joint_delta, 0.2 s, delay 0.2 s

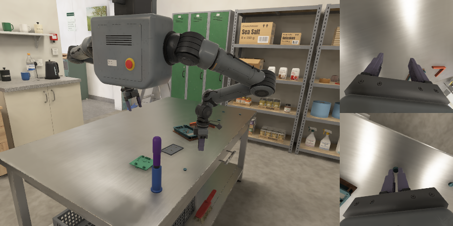R joints 58 51 -102 120 -66 -35 33, 280 -220 36, 0 0 -100, -86 -50 0, 13. L joints 54 76 -75 118 -62 -10 10, 386 330 147, 13 -23 -96, 89 -40 22, 70. Torso joints 469. Base. Camera -740 -631 561, 82 49 -29, 52 -85 3

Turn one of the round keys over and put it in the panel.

R528539551552520584454497 L488514522472576658409452
